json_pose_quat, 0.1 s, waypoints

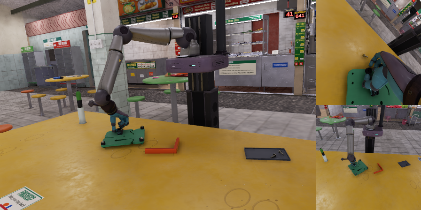R 434 -221 13, 0 1 -100, -99 -17 0, 16, tips 17 25 106, 17 68 108, 6 44 74, -10 40 66, -21 39 60. Base. Camera 1289 724 421, -77 -60 -22, -60 80 -8
{"arm": {"position": [0.434, -0.221, 0.013], "rotation": [0.004, -0.764, 0.646, 0.001], "gripper": 0.016, "thumb": [0.017, 0.025, 0.106], "index": [0.017, 0.068, 0.108], "middle": [0.006, 0.044, 0.074], "ring": [-0.010, 0.040, 0.066], "little": [-0.021, 0.039, 0.060]}, "base": [0.000, 0.000, 0.000]}

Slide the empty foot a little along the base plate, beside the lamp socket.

{"arm": {"position": [0.434, -0.220, 0.014], "gripper": 0.010, "thumb": [0.018, 0.029, 0.106], "index": [0.018, 0.064, 0.108], "middle": [0.006, 0.043, 0.074], "ring": [-0.010, 0.040, 0.065]}, "base": [0.000, -0.001, 0.000]}
